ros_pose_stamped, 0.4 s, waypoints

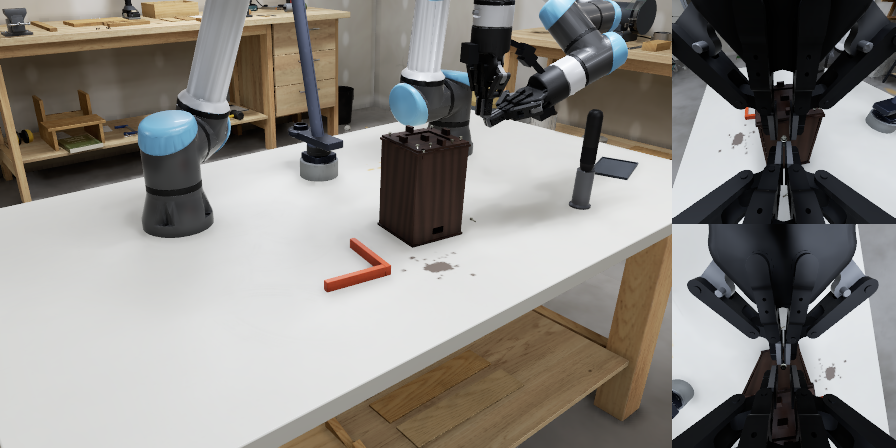R 445 88 260, 0 0 -100, 94 -34 0, 13. L 455 118 230, -31 -85 -42, -94 34 0, 2. Camera 1212 -871 544, -72 55 -42, 61 79 0
right_pose: {position: {x: 0.4445, y: 0.0881, z: 0.2602}, orientation: {x: -0.820, y: -0.573, z: 0.000, w: 0.002}}
right_gripper: {position: 0.0132}
left_pose: {position: {x: 0.4548, y: 0.1185, z: 0.2305}, orientation: {x: 0.484, y: -0.690, z: 0.309, w: 0.441}}
left_gripper: {position: 0.0017}

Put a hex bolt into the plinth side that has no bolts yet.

right_pose: {position: {x: 0.4446, y: 0.0882, z: 0.2589}, orientation: {x: -0.820, y: -0.573, z: 0.000, w: 0.002}}
right_gripper: {position: 0.0071}
left_gripper: {position: 0.0000}
